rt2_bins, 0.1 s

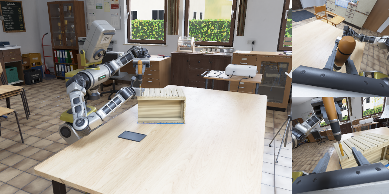R 363 -22 253, -1 99 -11, 100 1 0, 70. L 364 30 351, 15 -85 -51, -98 -17 0, 30. Base. Camera 846 -1460 662, -27 92 -29, 96 28 0

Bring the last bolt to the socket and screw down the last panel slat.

0 128 128 128 128 128 128 93 128 128 127 129 129 128 254 128 128 128
